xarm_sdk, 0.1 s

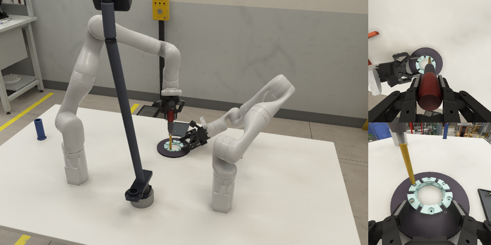R 432 -69 27, -31 83 -46, 94 35 0, 81. L 368 -21 222, 0 1 -100, -34 94 0, 34. Camera -1001 -411 991, 85 20 -49, 24 -97 2
right.set_servo_cartesian([431.5, -68.5, 26.6, 179.8, -62.4, 110.4])
right.set_gripper_position(804)
left.set_servo_cartesian([367.7, -21.0, 222.2, 179.8, 0.3, -160.4])
left.set_gripper_position(341)

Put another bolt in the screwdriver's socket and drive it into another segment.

right.set_servo_cartesian([432.3, -69.1, 20.8, 179.8, -62.0, 110.0])
right.set_gripper_position(799)
left.set_servo_cartesian([369.0, -20.5, 222.2, 179.8, 0.3, -160.4])
left.set_gripper_position(241)
